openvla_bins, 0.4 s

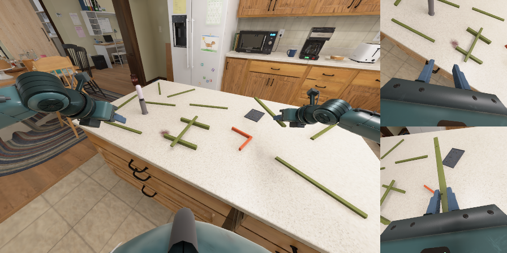R 409 -39 583, -4 2 100, 100 7 3, 17. L -266 -25 451, 8 20 98, 99 8 -10, 45. Base. Head -2 39. Camera 525, 0 -78 -63

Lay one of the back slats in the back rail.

68 127 88 138 115 113 19 128 128 128 128 128 128 105 128 128 128 128 128
